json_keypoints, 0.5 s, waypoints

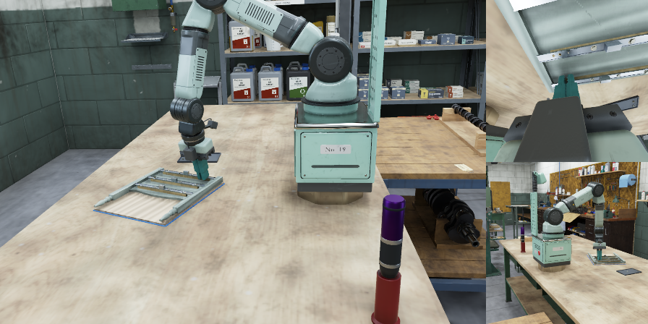R 385 -37 800, -8 -22 -97, 94 -35 0, 5. Camera 81 1213 1284, 13 -93 -33, -99 -12 -5
{"arm": {"points": [395.5, -10.0, 916.4, 373.6, -32.2, 799.9, 397.1, -40.9, 799.8]}}

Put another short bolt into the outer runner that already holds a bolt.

{"arm": {"points": [395.5, -10.0, 916.4, 369.3, -30.7, 799.8, 401.4, -42.5, 799.7]}}
